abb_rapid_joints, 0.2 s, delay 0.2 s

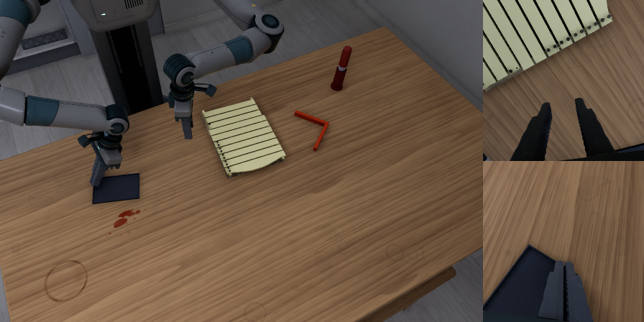R joints 88 34 -117 108 -110 93 -15, 553 -292 26, 5 -49 -87, -100 -10 0, 2. L joints 74 20 -77 103 -103 101 143, 566 39 122, -1 1 -100, 90 -44 -1, 36. Torso joints 680. Base. Camera 1363 -198 1133, -50 27 -82, 46 89 2
T_ROB_R: MoveAbsJ [87.6,33.5,-116.7,108.4,-110.3,92.8,-15.5], vmax, fine, tool0;
T_ROB_R: g_MoveTo 2.3;
T_ROB_L: MoveAbsJ [74.2,20.4,-76.7,102.5,-102.9,100.6,142.7], vmax, fine, tool0;
T_ROB_L: g_MoveTo 36.2;
Set_torso [680.2];
Set_base [0.0,0.0,0.0];

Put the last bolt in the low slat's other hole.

T_ROB_R: MoveAbsJ [87.1,32.2,-116.4,107.5,-110.1,92.9,-15.1], vmax, fine, tool0;
T_ROB_R: g_MoveTo 0.0;
T_ROB_L: MoveAbsJ [73.7,17.7,-76.7,99.3,-104.5,100.2,148.5], vmax, fine, tool0;
Set_base [0.0,0.1,0.0];
